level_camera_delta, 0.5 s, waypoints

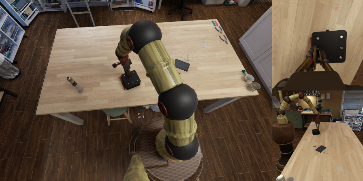R -67 889 573, 8 99 7, 38 3 -93, 8. Base. Camera 979, 0 91 42, 100 0 0

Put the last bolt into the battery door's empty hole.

R500500500500500500515
